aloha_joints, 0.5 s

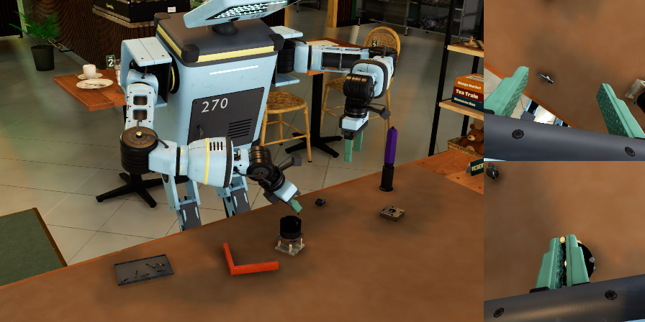R joints 88 30 -86 94 92 -52 -36, 479 -2 131, -2 61 -79, 100 3 0, 6. L joints 106 54 -89 117 88 -90 92, 430 247 224, 0 0 -100, 50 -87 0, 80. Torso joints 465. Camera 1559 -826 870, -78 47 -40, 52 86 -1
[1.852, 0.949, -1.547, 2.035, 1.539, -1.568, 1.607, 0.73, 1.531, 0.520, -1.504, 1.638, 1.607, -0.909, -0.624, 0.06, 0.465]

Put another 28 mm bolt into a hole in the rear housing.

[1.852, 0.949, -1.547, 2.035, 1.539, -1.567, 1.607, 0.73, 1.522, 0.518, -1.505, 1.630, 1.604, -0.902, -0.631, 0.03, 0.465]
